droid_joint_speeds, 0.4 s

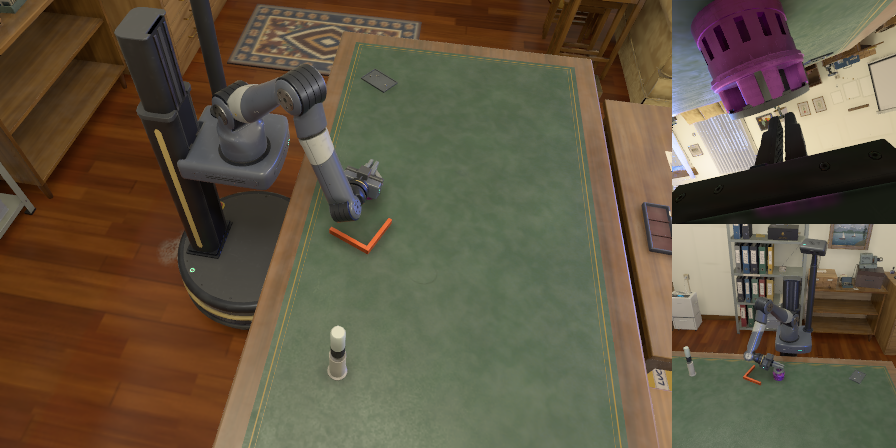R joints 34 58 91 64 91 -147, 471 -39 97, 20 96 -21, -97 22 7, 6. Torso joints 430. Base. Camera 552 -1080 1205, -11 58 -80, 98 19 0

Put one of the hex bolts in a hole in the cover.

[0.00, 0.06, -0.02, 0.00, -0.02, -0.04, 1.00, 0.000, 0.000, 0.000, 0.000]
